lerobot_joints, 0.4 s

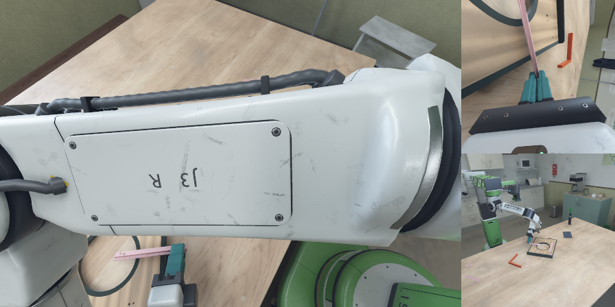R joints -25 86 -133 101 -101 104 94, 576 197 38, 52 -64 -57, 35 -44 82, 6. Torso joints 392. Base. Head -57 63. Camera 476 142 533, 24 -38 -89, -84 -54 0
{"j1.pos": -25.4, "j2.pos": 86.5, "j3.pos": -133.1, "j4.pos": 101.4, "j5.pos": -101.0, "j6.pos": 104.2, "j7.pos": 93.9, "grip.pos": 7, "t1.pos": 392.3, "forward.pos": 0.0, "left.pos": 0.0, "turn_left.pos": 0.0, "pan.pos": -57.3, "tilt.pos": 63.3}

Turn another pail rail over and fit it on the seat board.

{"j1.pos": -9.7, "j2.pos": 92.3, "j3.pos": -125.9, "j4.pos": 114.5, "j5.pos": -105.0, "j6.pos": 88.7, "j7.pos": 88.9, "grip.pos": 8, "t1.pos": 392.3, "forward.pos": 0.0, "left.pos": 0.0, "turn_left.pos": 0.0, "pan.pos": -57.3, "tilt.pos": 63.3}
